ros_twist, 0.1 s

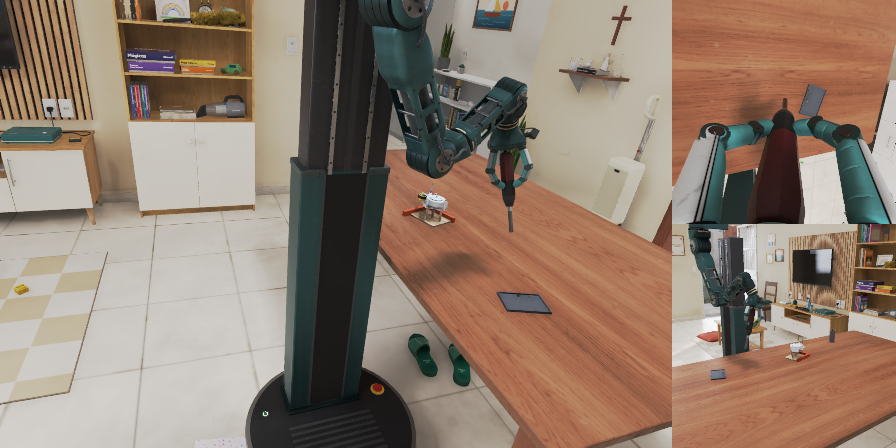R -6 444 259, 28 13 -95, 84 -52 18, 26, tips 0 -22 149, 17 10 149, -18 10 149. Base. Camera 851 -376 627, -84 33 -44, 33 94 8

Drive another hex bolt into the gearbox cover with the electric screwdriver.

twist: {linear: {x: 0.042, y: -0.054, z: -0.045}, angular: {x: 0.24, y: -0.11, z: 0.39}}
gripper: {position: 0.010}
thumb: {thumb_x: 0.000, thumb_y: 0.000, thumb_z: 0.000}
index: {index_x: 0.000, index_y: 0.000, index_z: 0.000}
middle: {middle_x: 0.000, middle_y: 0.000, middle_z: 0.000}
cmd_vel: {linear: {x: 0.000, y: 0.000}, angular: {z: 0.00}}
